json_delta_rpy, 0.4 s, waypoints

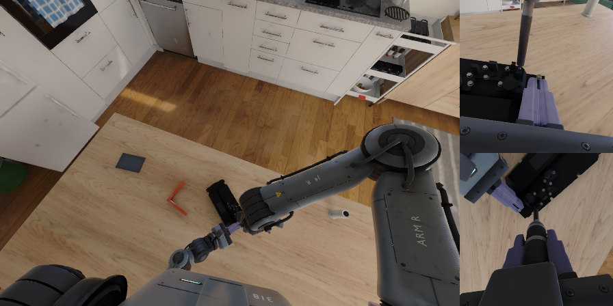R 225 -57 198, 2 3 -100, 99 17 2, 30. L 181 -37 51, 56 -71 -43, -78 -62 0, 2. Base. Head 10 68. Camera 216 10 866, 37 7 -93, 18 -98 0

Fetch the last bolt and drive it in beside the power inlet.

{"right": {"position": {"x": 0.0, "y": 0.0, "z": -3.2}, "grip": 0.01}, "left": {"position": {"x": -0.6, "y": 0.5, "z": -1.9}, "rotation": {"roll": 0.3, "pitch": 0.3, "yaw": 0.0}, "grip": 0.00}, "base": {"forward": 0.0, "left": -0.1, "turn_left": 0.0}, "head": {"pan": 0.2, "tilt": 0.0}}
